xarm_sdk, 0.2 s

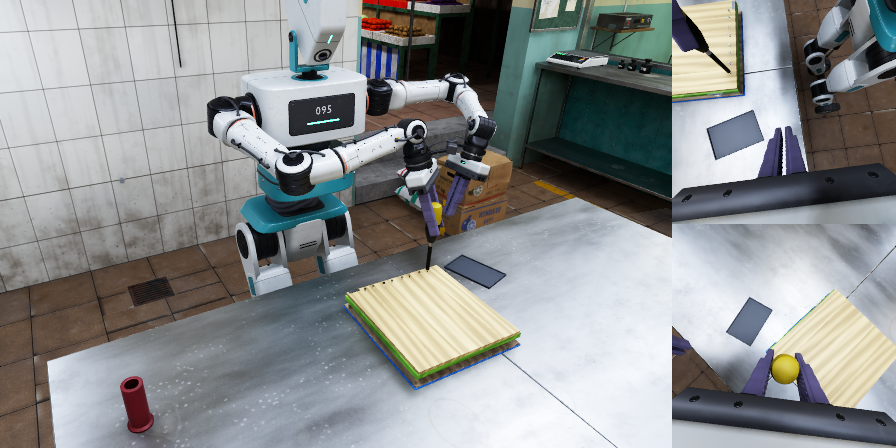R 466 156 945, 28 20 -94, 59 -81 0, 37. L 330 333 889, 1 -34 -94, -100 0 -1, 6. Base. Camera 1297 -650 1555, -75 46 -47, 51 86 2
right.set_servo_cartesian([466.1, 156.1, 945.1, -179.9, -20.1, 35.9])
right.set_gripper_position(246)
left.set_servo_cartesian([330.0, 333.4, 888.6, -179.7, -19.8, -89.9])
left.set_gripper_position(38)
base.move(0.0, 0.0, 0.0)

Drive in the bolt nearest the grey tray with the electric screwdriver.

right.set_servo_cartesian([465.3, 155.5, 939.4, -179.9, -20.0, 35.9])
right.set_gripper_position(180)
left.set_servo_cartesian([330.2, 333.3, 888.4, -179.7, -19.8, -89.9])
left.set_gripper_position(52)
